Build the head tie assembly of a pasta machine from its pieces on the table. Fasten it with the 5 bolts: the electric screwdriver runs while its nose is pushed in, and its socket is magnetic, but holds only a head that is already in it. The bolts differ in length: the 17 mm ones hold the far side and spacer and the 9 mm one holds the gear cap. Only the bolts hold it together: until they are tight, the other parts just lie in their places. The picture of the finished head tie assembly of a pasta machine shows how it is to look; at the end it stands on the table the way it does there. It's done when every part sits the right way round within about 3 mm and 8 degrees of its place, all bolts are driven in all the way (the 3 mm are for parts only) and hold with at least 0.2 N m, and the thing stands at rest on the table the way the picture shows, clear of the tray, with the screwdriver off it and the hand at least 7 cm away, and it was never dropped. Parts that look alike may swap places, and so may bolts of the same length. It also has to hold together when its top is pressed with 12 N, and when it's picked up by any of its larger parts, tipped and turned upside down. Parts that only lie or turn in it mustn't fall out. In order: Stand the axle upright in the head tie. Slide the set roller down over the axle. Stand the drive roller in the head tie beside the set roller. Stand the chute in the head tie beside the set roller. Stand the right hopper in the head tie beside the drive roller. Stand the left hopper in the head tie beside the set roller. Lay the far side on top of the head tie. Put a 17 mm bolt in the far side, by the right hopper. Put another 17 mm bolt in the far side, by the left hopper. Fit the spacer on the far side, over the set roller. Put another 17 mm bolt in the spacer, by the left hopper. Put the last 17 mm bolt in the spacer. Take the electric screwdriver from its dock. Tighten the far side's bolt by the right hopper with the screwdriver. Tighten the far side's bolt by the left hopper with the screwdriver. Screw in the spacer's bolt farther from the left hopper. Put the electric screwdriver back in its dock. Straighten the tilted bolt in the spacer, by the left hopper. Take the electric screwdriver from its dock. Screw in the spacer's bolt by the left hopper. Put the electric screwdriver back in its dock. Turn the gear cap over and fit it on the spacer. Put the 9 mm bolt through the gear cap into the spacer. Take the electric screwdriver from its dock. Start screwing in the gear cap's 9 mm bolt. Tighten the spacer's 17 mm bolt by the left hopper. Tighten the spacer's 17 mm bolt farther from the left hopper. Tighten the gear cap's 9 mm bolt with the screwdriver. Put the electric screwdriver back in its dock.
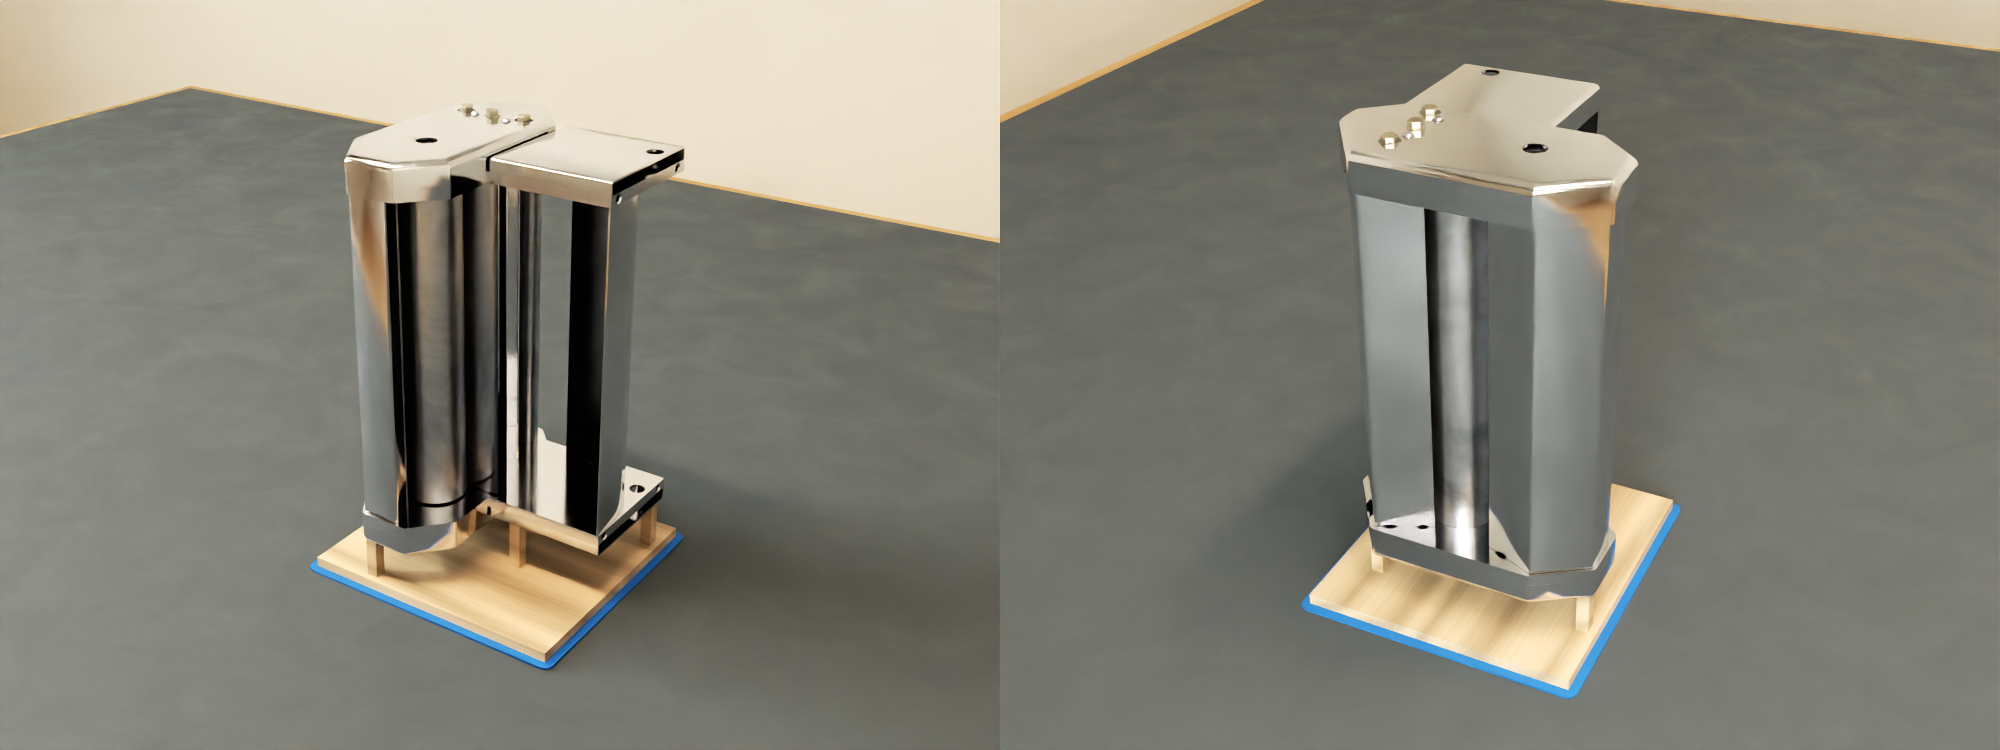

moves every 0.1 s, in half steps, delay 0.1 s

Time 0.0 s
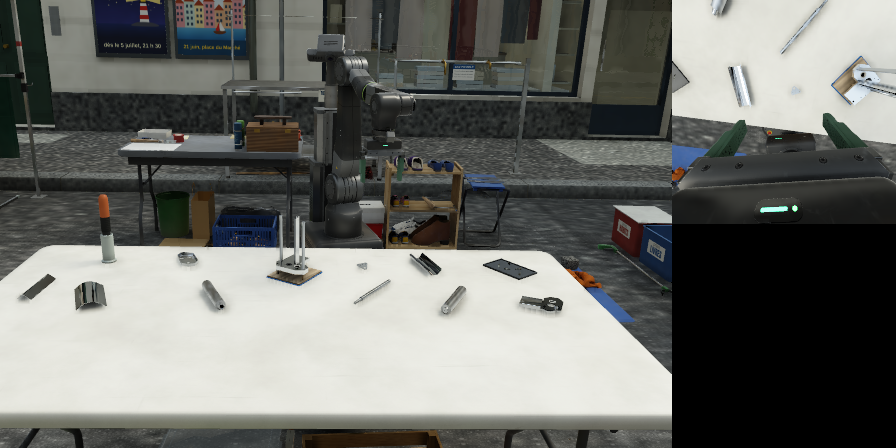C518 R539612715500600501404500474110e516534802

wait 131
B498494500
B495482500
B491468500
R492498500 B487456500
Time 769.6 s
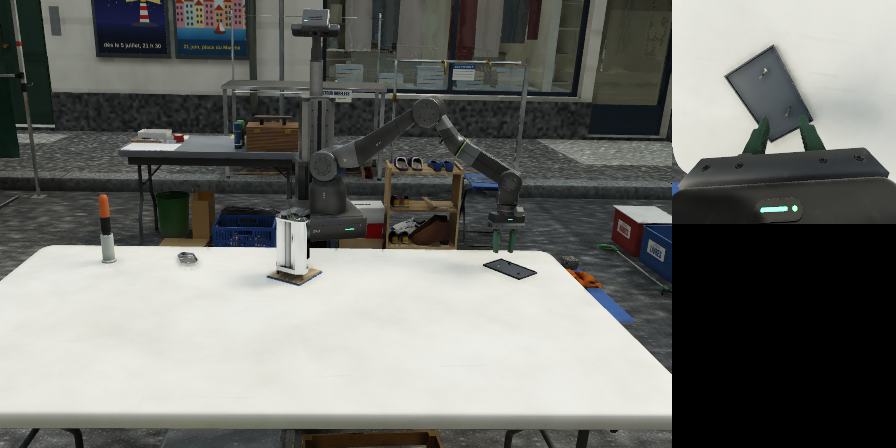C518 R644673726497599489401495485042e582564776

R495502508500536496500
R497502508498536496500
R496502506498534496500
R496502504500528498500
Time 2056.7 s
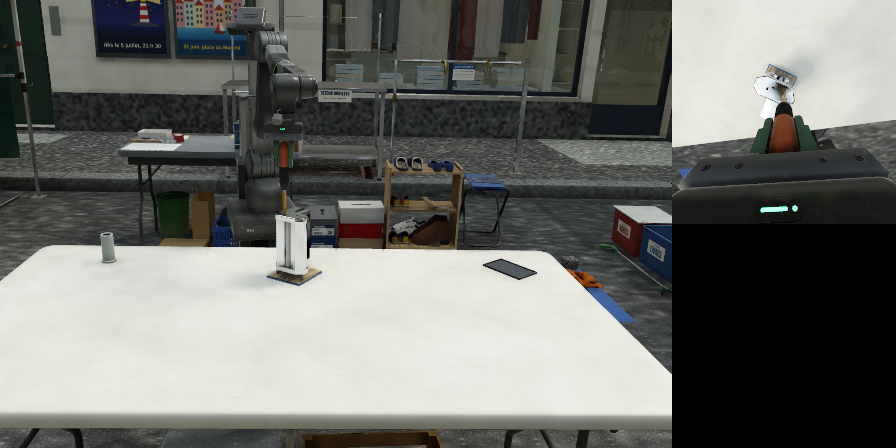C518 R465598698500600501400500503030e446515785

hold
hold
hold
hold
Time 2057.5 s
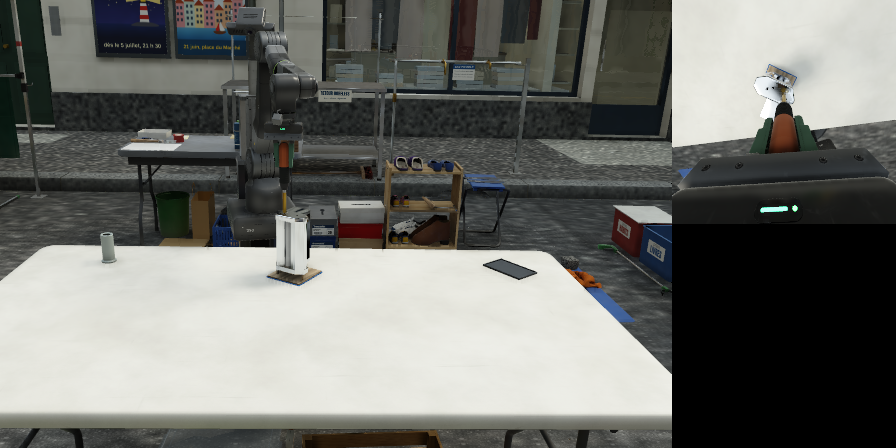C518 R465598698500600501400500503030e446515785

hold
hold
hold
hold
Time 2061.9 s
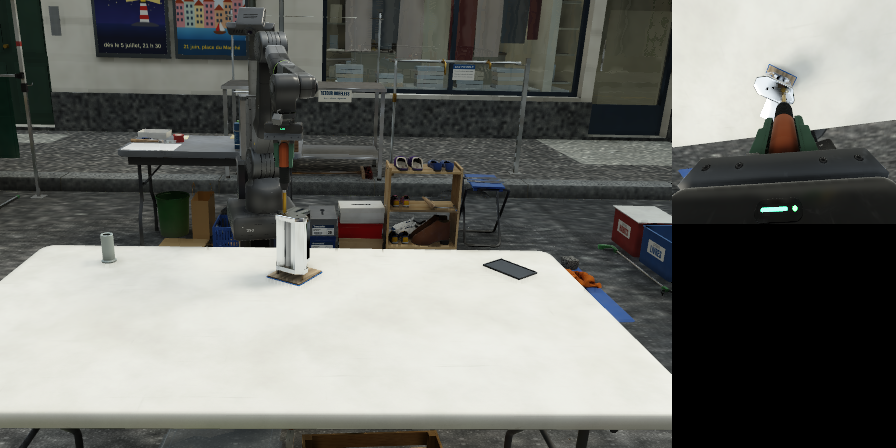C518 R465598698500600501400500503030e446515785

R498504502
R498492502
R496482500
R488484495502500502500
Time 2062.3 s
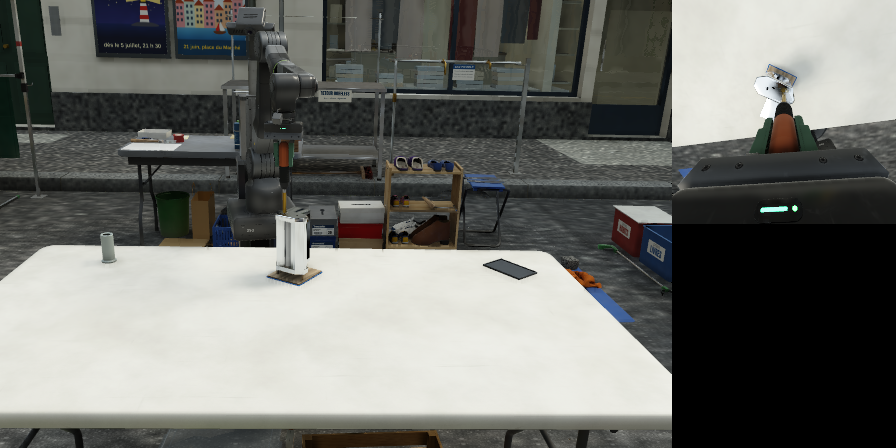C518 R465597698500600501400500503030e446515785

R481486489
R483498491
R490502495
hold
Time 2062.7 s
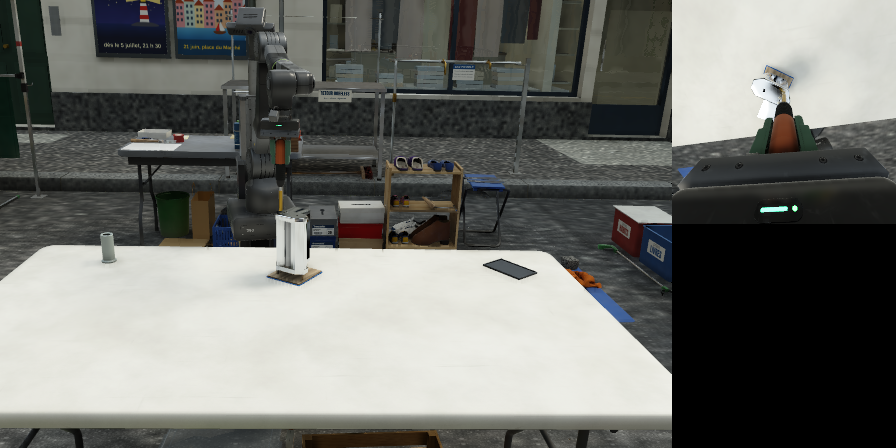C518 R462596696500600502400500503030e446515783

R498498500
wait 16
R500498502
R500500502498500500500
R502502504498500498500
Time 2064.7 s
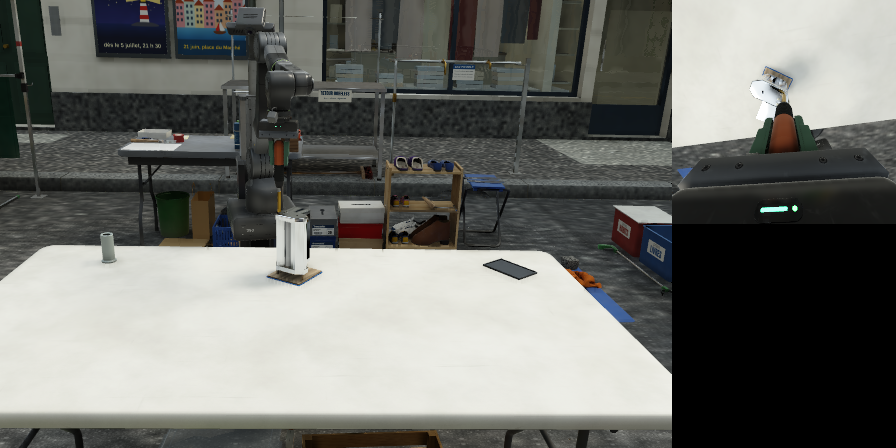C518 R461596695500600502400500503030e446515783

R500500504
R498500502
R500502500
R500498502
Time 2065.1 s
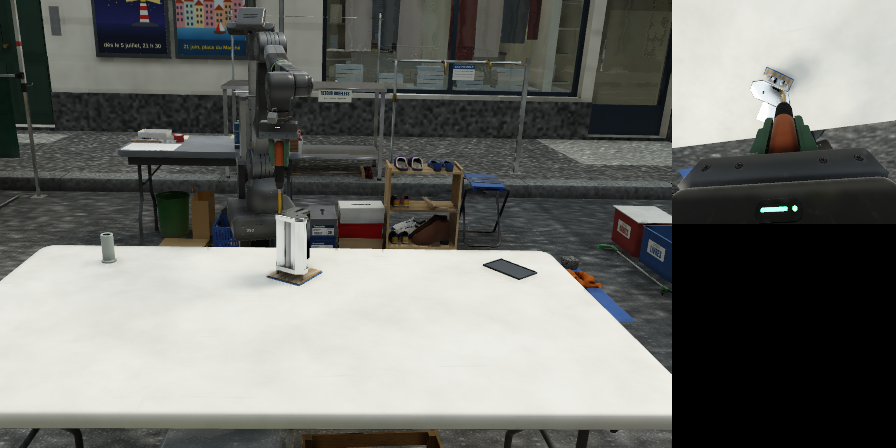C518 R461597696501600501400500503030e446515784

hold
hold
hold
hold
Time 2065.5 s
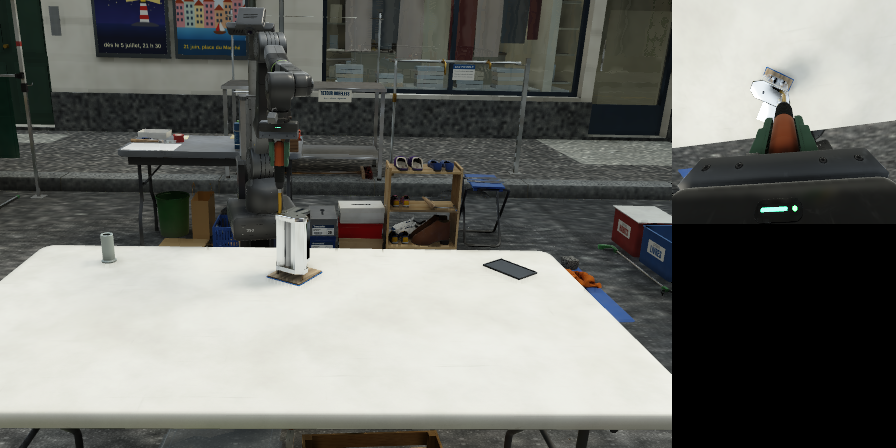C518 R462597696500600501400500503030e446515784

hold
hold
hold
hold
hold
hold
hold
R500500502
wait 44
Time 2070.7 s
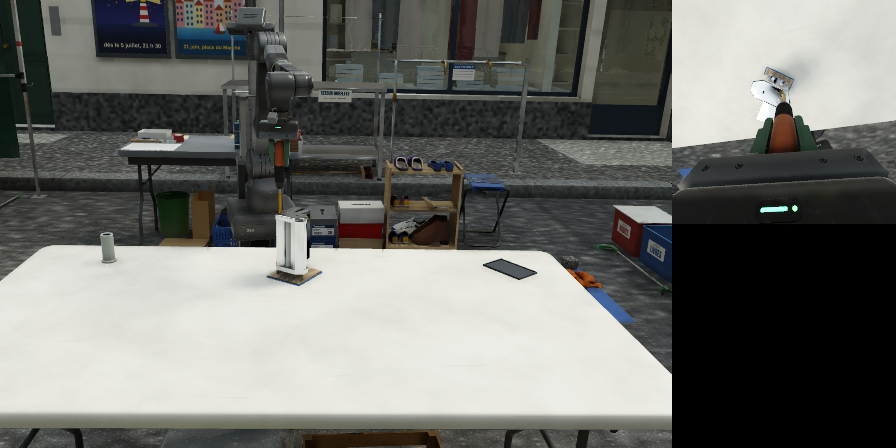C518 R462597696500600501400500503030e446515784

hold
hold
hold
hold
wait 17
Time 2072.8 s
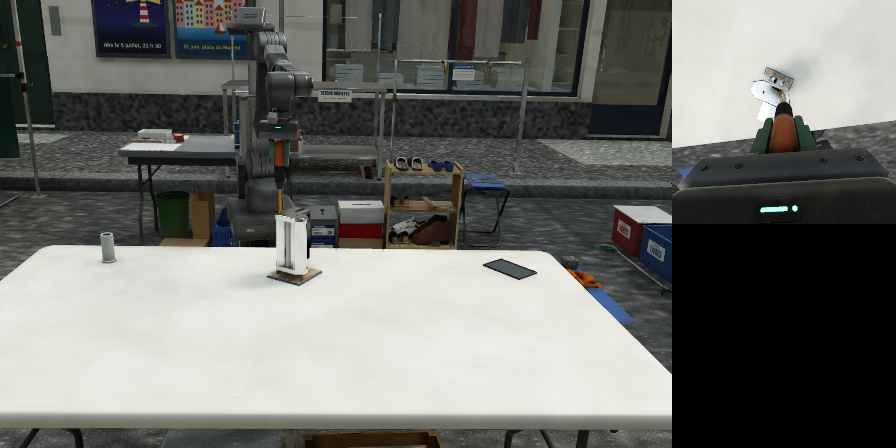C518 R462597696500600501400500503030e446515784

hold
hold
hold
hold
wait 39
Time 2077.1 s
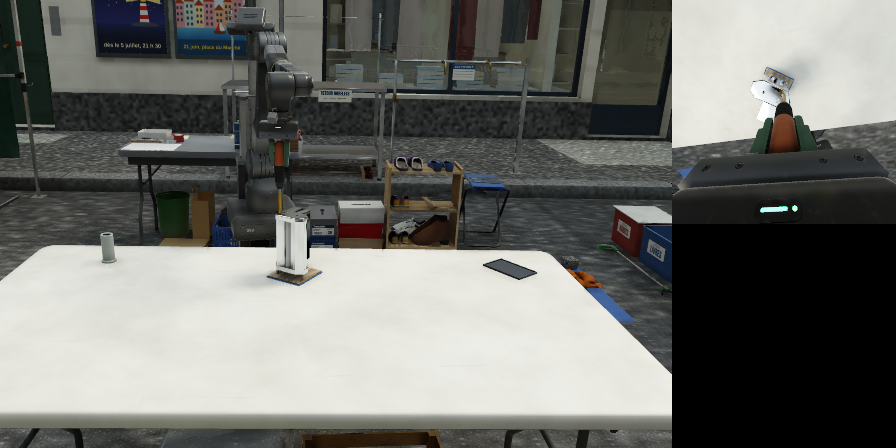C518 R462597696501600501400500503030e446515784

hold
hold
hold
hold
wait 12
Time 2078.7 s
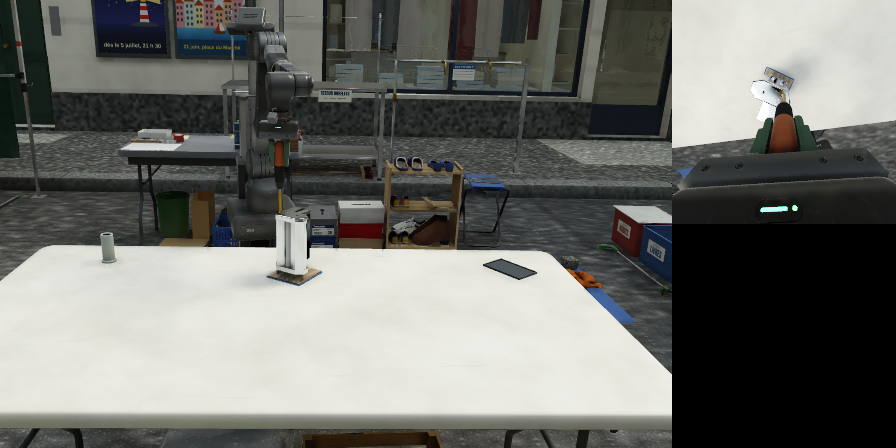C518 R462597696500600501400500503030e446515784

hold
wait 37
R500496504
R503488508
R509484515
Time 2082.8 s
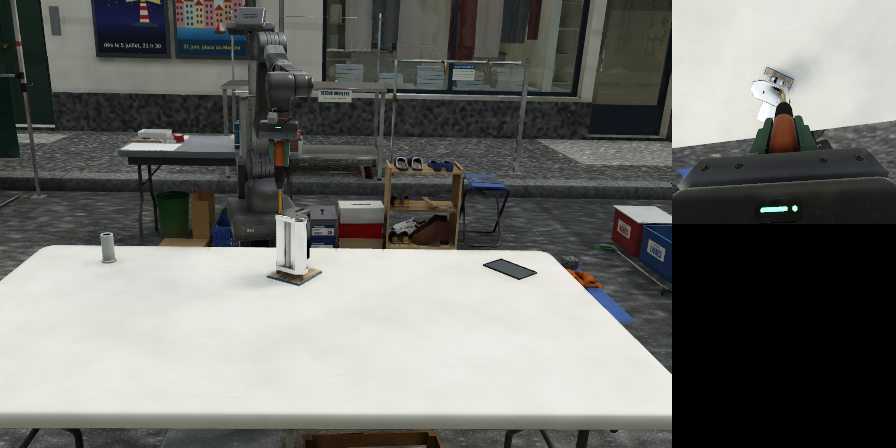C518 R462597696500600501400500503030e446515784

R514488527
R516496531
R514502525
R507504516
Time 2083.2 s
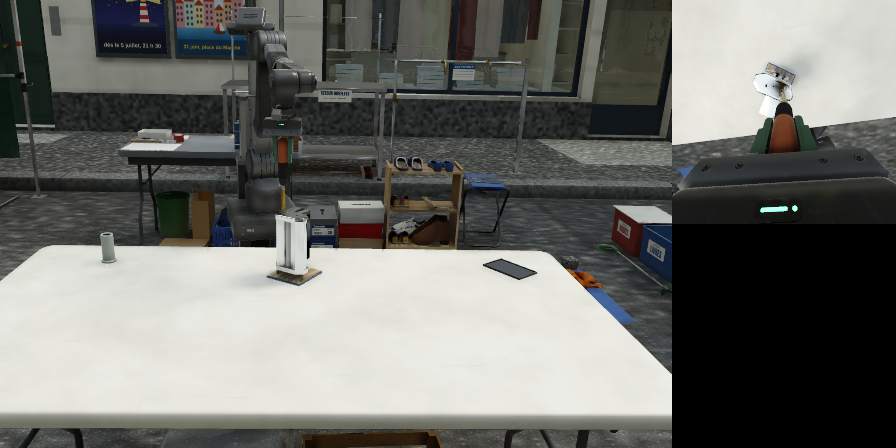C518 R464595700500600501400500503030e445514788

hold
hold
hold
hold
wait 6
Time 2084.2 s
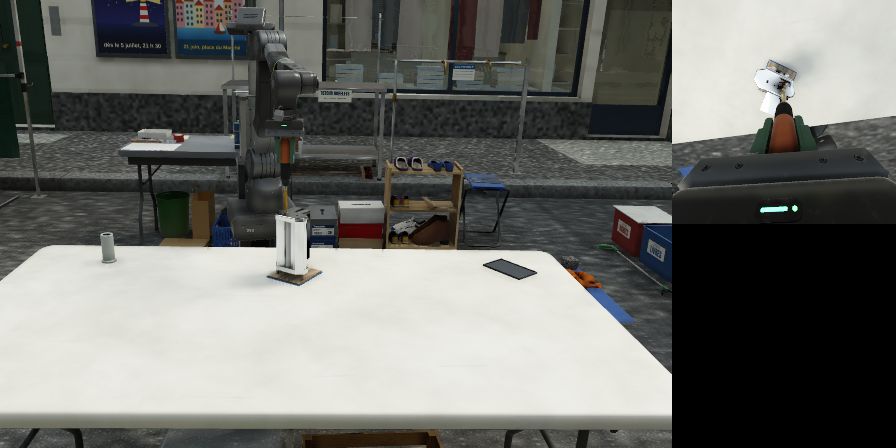C518 R465596702500600501400500503030e445514789

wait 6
R500498502
R500500504
R500502504500500502500
R498502502
hold
R498502502
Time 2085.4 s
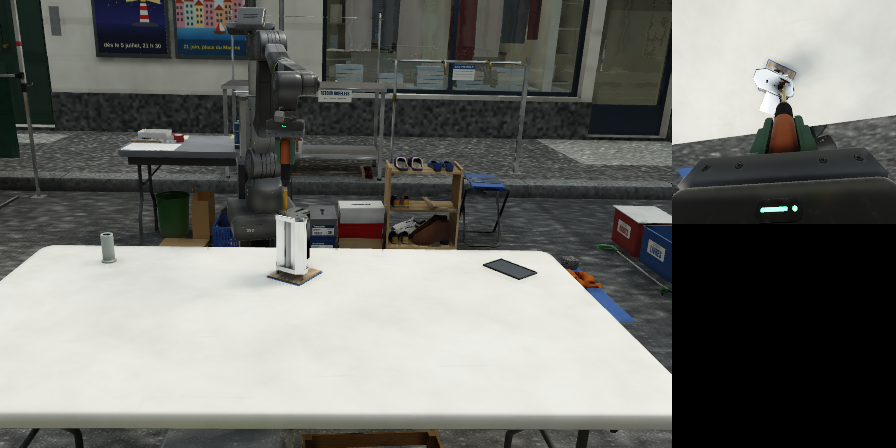C518 R465597702500600501400499503030e445514789

R500498502
hold
hold
hold
hold
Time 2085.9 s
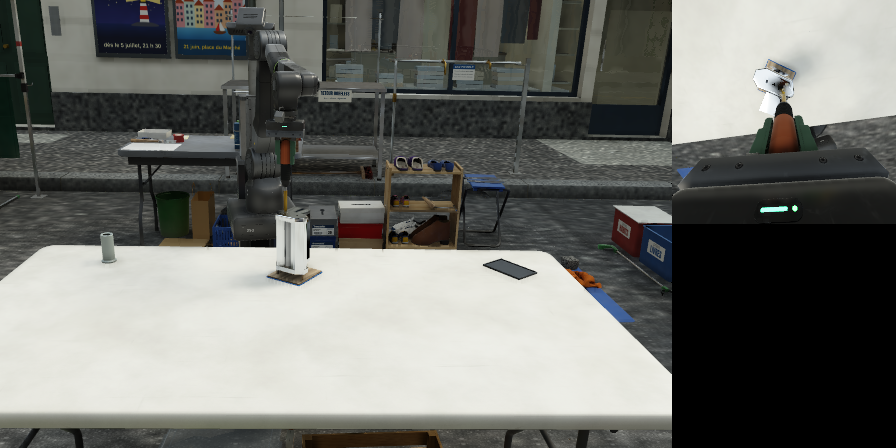C518 R465597702500600501400500503030e445514789

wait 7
R498500502
hold
hold
R500500500
hold
hold
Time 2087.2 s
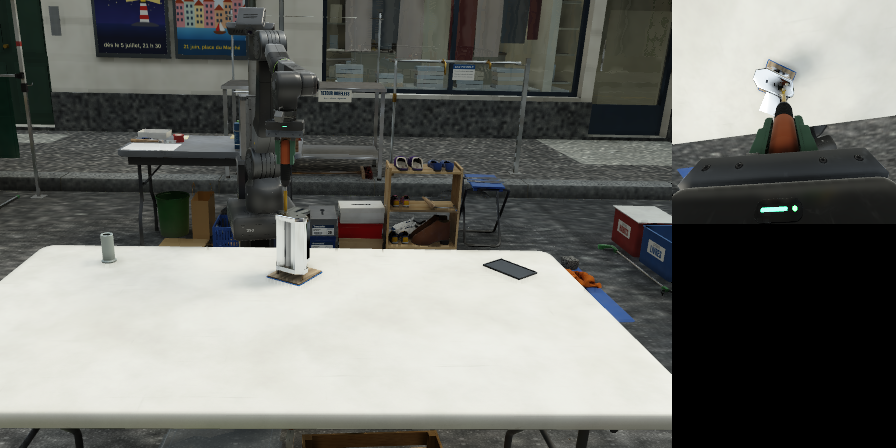C518 R465597702500600501400500503030e445514789

hold
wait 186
R500498502
R500482502
R498464502
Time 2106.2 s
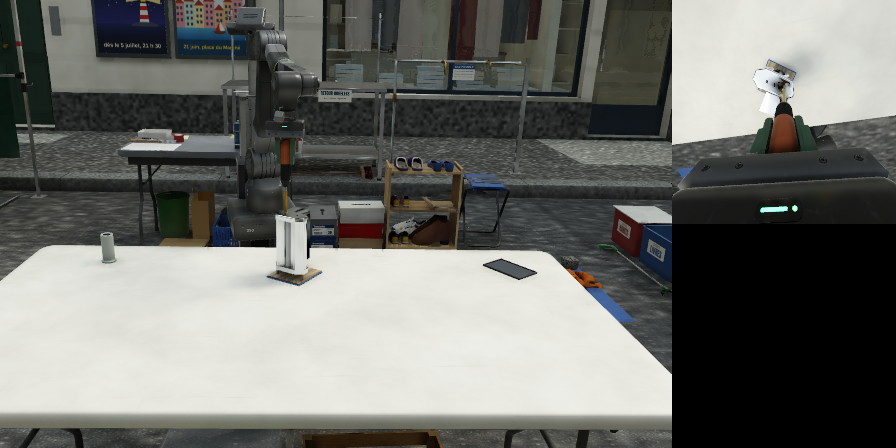C518 R465597702500600501400500503030e446514789

R486448503
R472446506
R444456510
R417474511
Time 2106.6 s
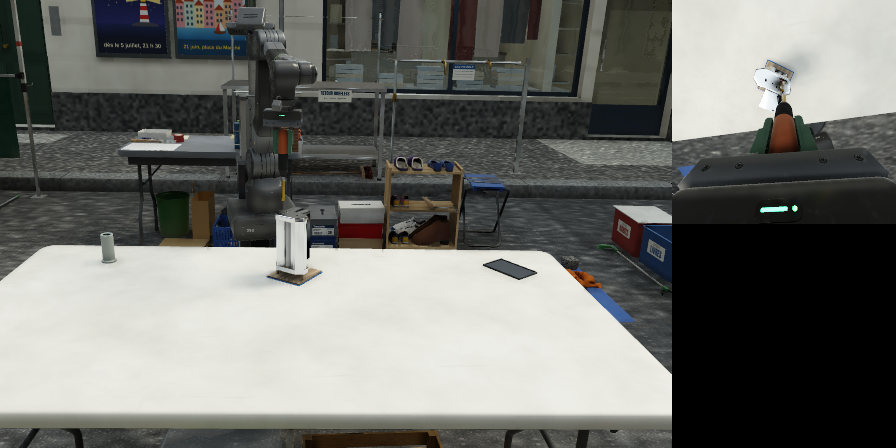C518 R463588702500600501400500503030e444513791

R403486512
R399494515
R397500515
R397504515
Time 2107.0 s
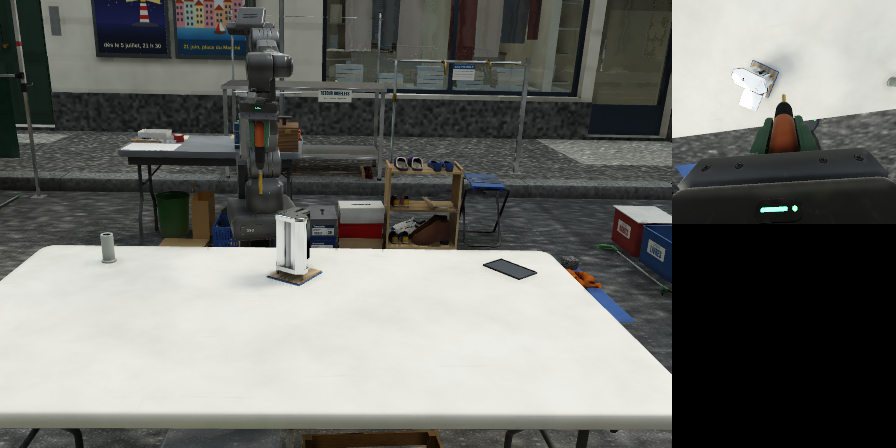C518 R440584705500600501400500503030e439512797

R397508515500500500500
R397510515
R397512515
R399514515
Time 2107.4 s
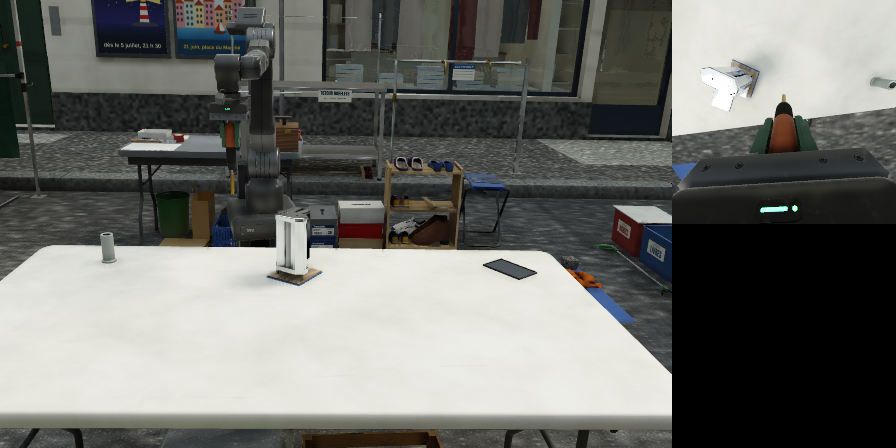C518 R421586708501600501400501503030e436512797

R399516513
R399518513
R399518513
R401516512
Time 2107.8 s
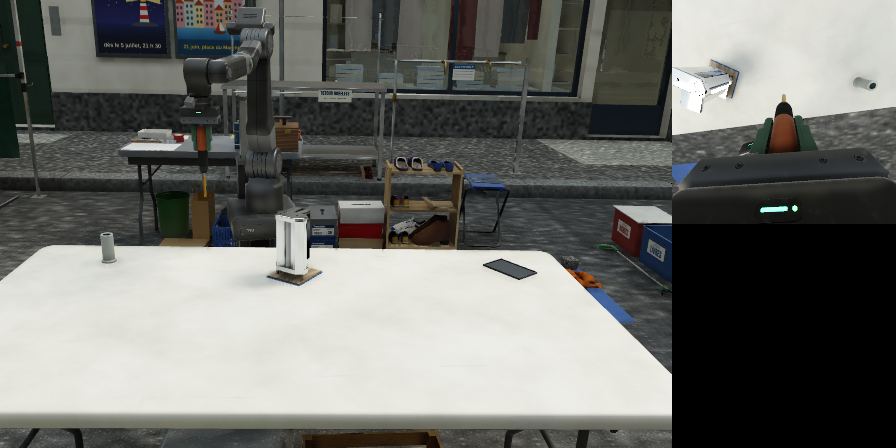C518 R396590711501600501400501503030e432513792

R401518512
R401522512
R401524512
R401524514
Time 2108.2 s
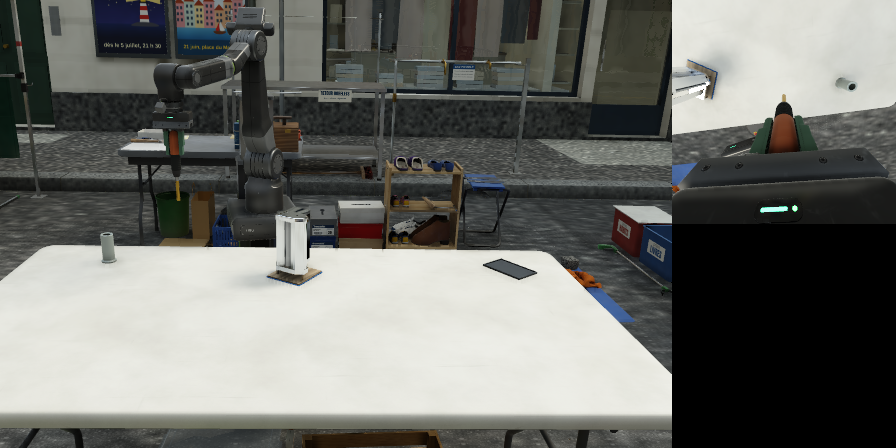C518 R377594713501600501400501503030e427514787

R403524514
R403524512
R403526512
R403530514
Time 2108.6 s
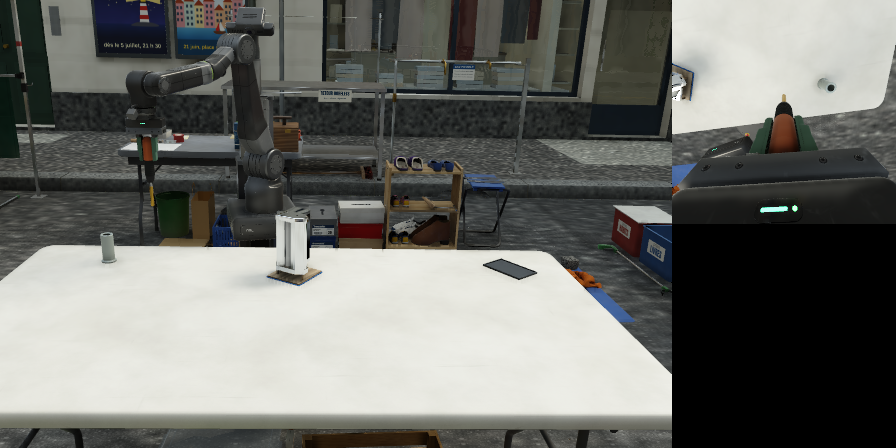C518 R355600715501600501400501503030e417518780

R405532514
R407534514
R411536512
R419540511
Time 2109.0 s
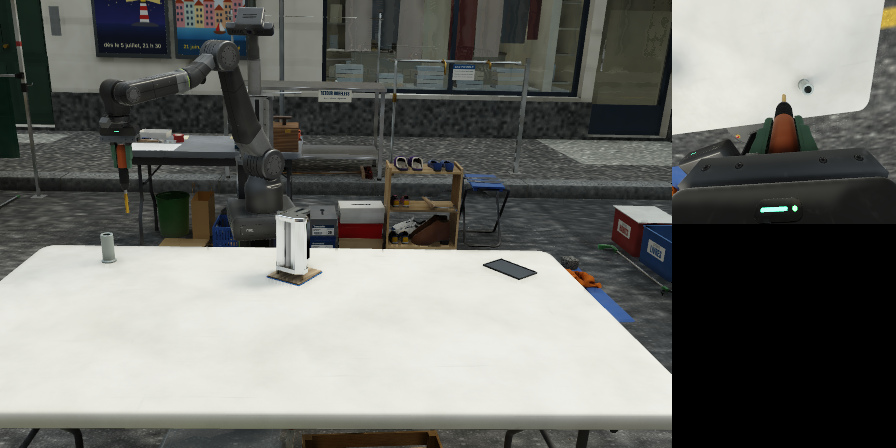C518 R334607718501600501400501503030e404523773

R433542510
R446542507
R470540504
R490536503
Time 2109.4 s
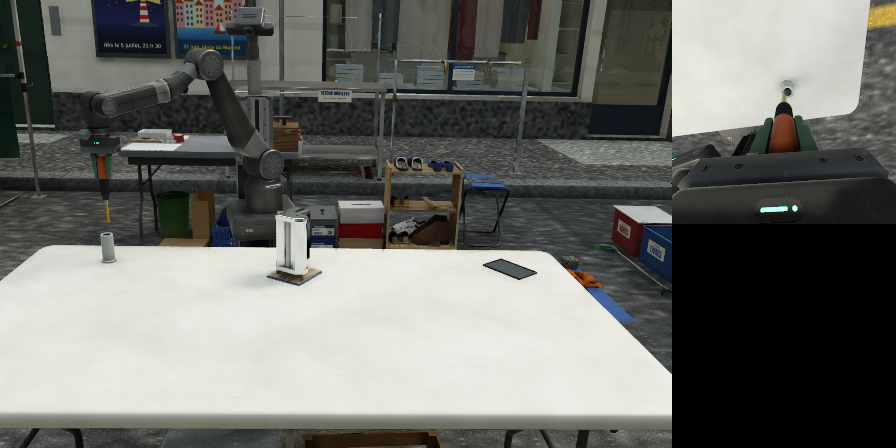C518 R318617720501600501400501503030e393530768

R500520502
hold
R502498502
hold
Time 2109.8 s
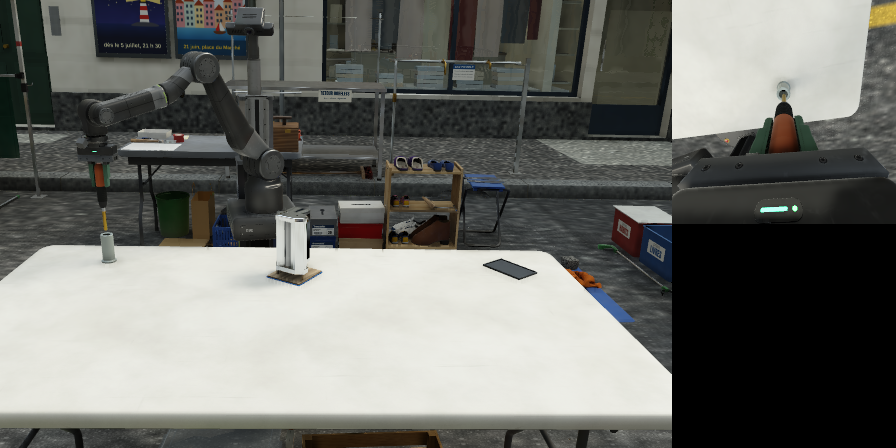C518 R317622720501600501400501503030e391532767

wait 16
R502500502
R504510502
R504524500
R504538500
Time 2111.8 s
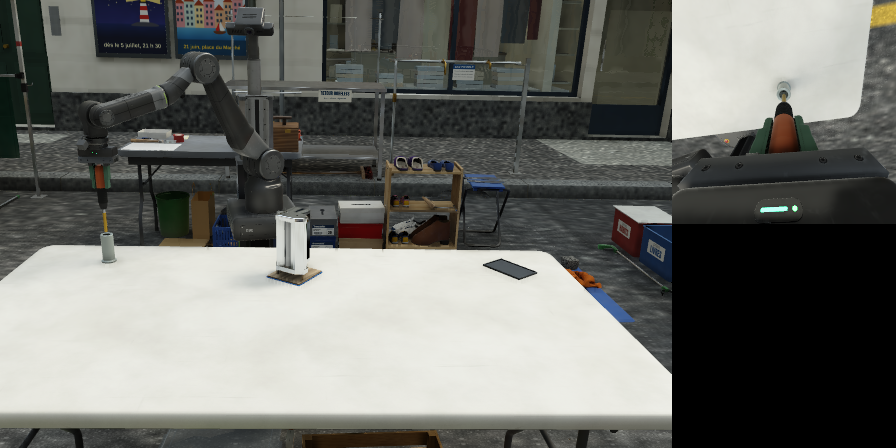C518 R317625720501600501400501503030e390532766

R504548502
R502550502
R502550500
R502546500
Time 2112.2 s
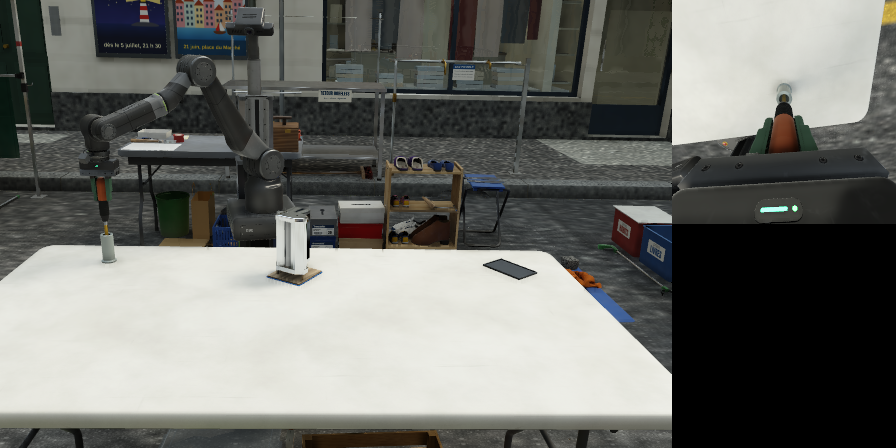C518 R317635720501600501400501503030e388534764

R502540502
R502532502
R500522502
R500510502
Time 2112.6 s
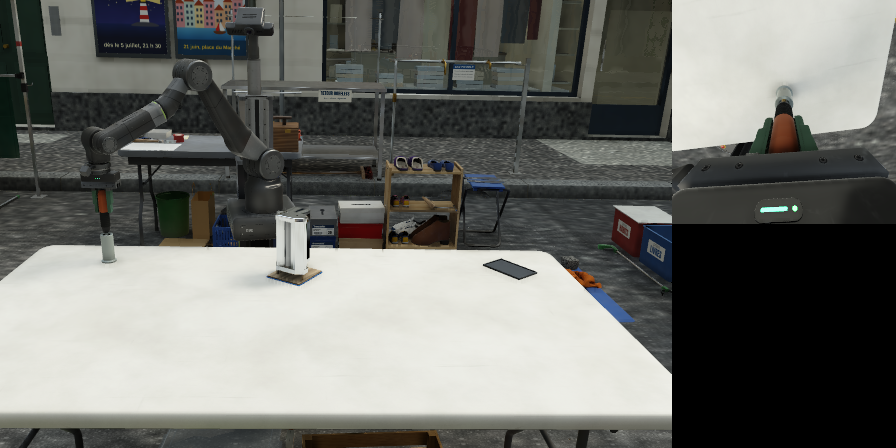C518 R317644720501600501400501503030e385537761

hold
hold
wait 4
R502500502
R502502500
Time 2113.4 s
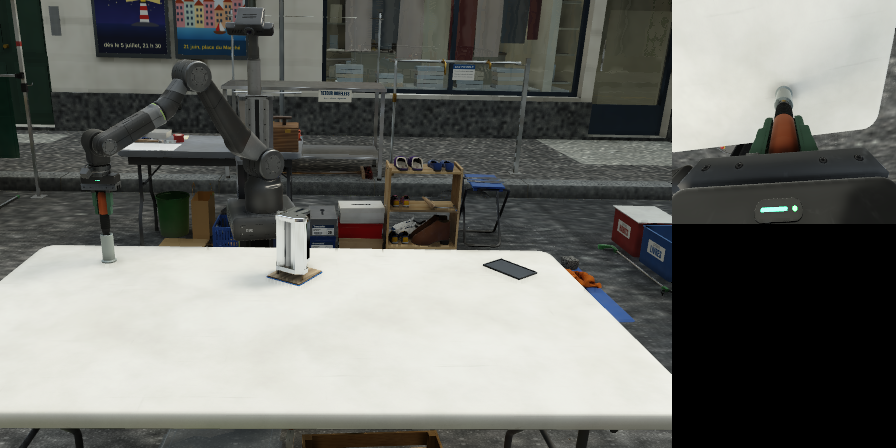C518 R317645720501600501400501503030e385538761

R502504500
R502504500502500500500
R502504502
R502502502500500500500
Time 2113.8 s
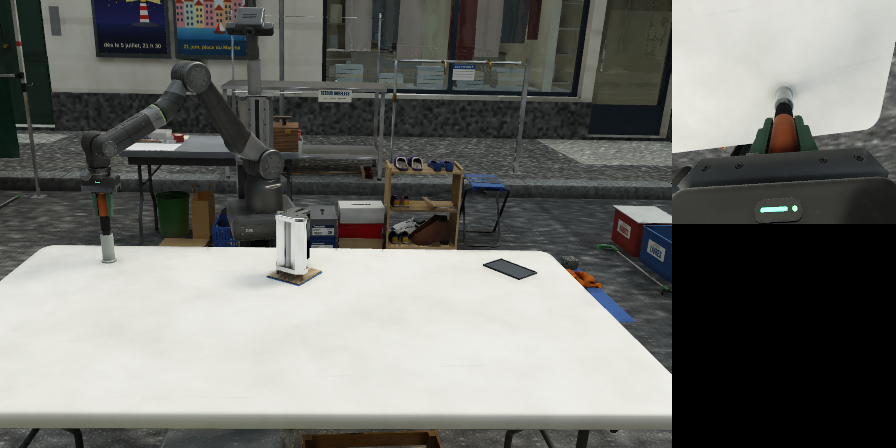C518 R317647720501600502400501503030e384539760

R502502502
R502502502
R502502502
R502504502
R502496502
